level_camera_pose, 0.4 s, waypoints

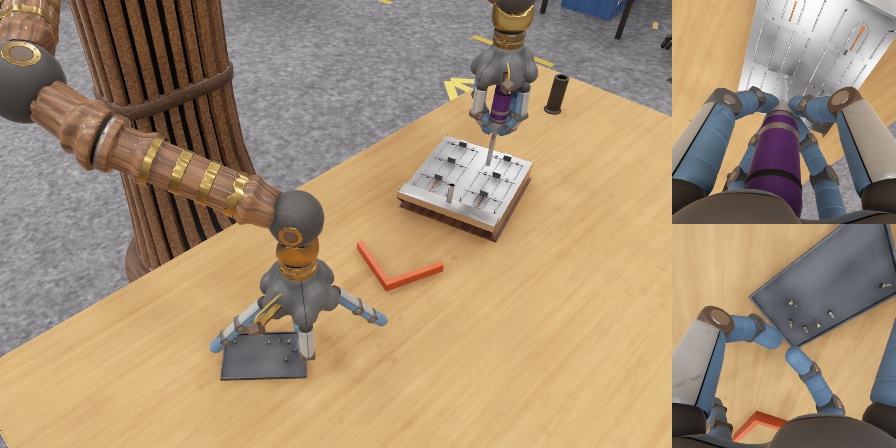R -57 835 613, -1 100 0, -20 0 98, 13, tips 0 -16 163, 146 0 157, 0 16 163, -144 0 160. L 345 681 1062, 4 100 -3, -82 2 -57, 19, tips 0 20 177, 22 0 178, 1 -18 177, -17 0 177. Base. Camera 1630, 0 68 74, 100 0 0
R486709403499600500480500598013t500500500i500500500m500500500r500500500 L586670516504600497418502443019t500500500i500500500m500500500r500500500 B500500500

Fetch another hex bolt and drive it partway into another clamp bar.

R486709403499600500480500598012m500499500r497500497 L586670516504600497418502443004t503482489i467503477m503523485r519496488
